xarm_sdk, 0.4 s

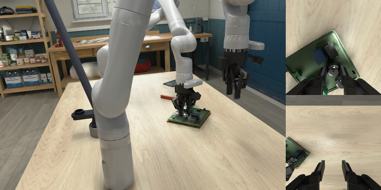R 476 -240 981, 0 0 -100, 0 -100 0, 43. L 389 8 807, 1 0 -100, -95 -33 -1, 32. Camera 71 -945 1265, 12 93 -34, 99 -16 -7
right.set_servo_cartesian([476.5, -240.1, 981.3, 179.8, 0.1, 0.0])
right.set_gripper_position(432)
left.set_servo_cartesian([388.5, 8.0, 807.5, -179.2, -0.3, -71.0])
left.set_gripper_position(314)

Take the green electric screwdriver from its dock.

right.set_servo_cartesian([475.5, -242.0, 981.8, 179.8, 0.1, 0.0])
right.set_gripper_position(561)
left.set_servo_cartesian([389.1, 8.4, 807.3, -179.2, -0.3, -70.9])
left.set_gripper_position(463)
